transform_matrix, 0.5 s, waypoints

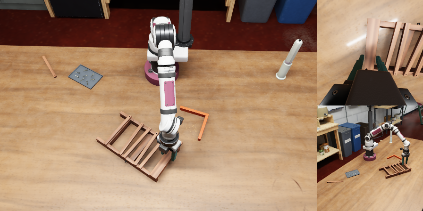R 461 49 50, 0 -1 -100, -53 -85 1, 37. Camera 903 62 1084, -55 -5 -84, -6 100 -3
matrix: 0.848 -0.530 0.004 0.461 -0.530 -0.848 -0.011 0.049 0.009 0.007 -1.000 0.050; gripper: 0.037

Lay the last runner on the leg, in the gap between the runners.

matrix: 0.843 -0.538 0.004 0.458 -0.538 -0.843 -0.011 0.046 0.009 0.007 -1.000 0.057; gripper: 0.039
